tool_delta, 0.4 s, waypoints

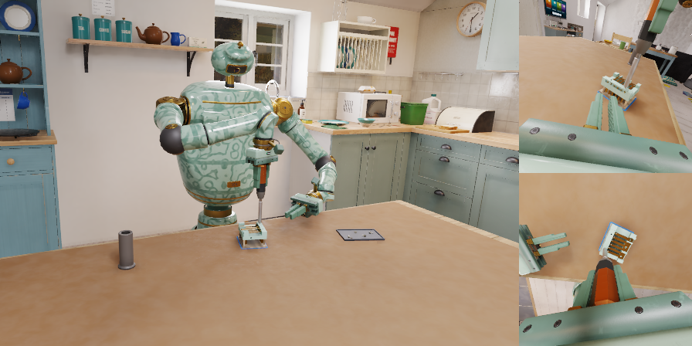R 19 352 1334, -2 100 2, -66 0 -75, 29. L 128 470 1369, -65 20 -73, -74 0 67, 11. Base. Camera 549, 1 23 97, 100 -4 0

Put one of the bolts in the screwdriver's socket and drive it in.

R500499503499500500490 L500500500
